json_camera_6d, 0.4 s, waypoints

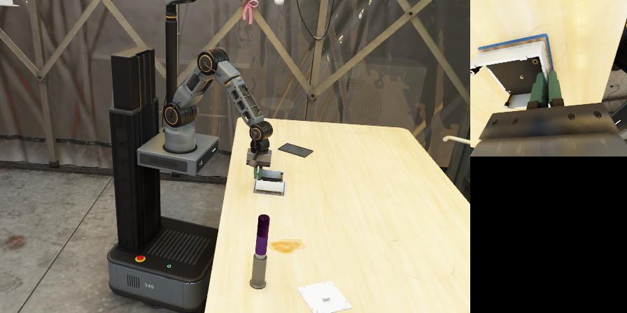R 92 73 1790, -5 91 42, -99 -9 9, 6. Base. Camera 1613, 5 -91 -41
{"arm": {"position": [0.092, 0.073, 1.790], "rotation": [-0.124, 0.407, -0.905, -0.991, -0.095, 0.094], "gripper": 0.006}, "base": [0.000, 0.000, 0.000]}

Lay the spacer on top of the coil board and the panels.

{"arm": {"position": [0.092, 0.070, 1.788], "rotation": [-0.117, 0.403, -0.908, -0.992, -0.089, 0.089], "gripper": 0.021}, "base": [0.000, 0.000, -0.001]}
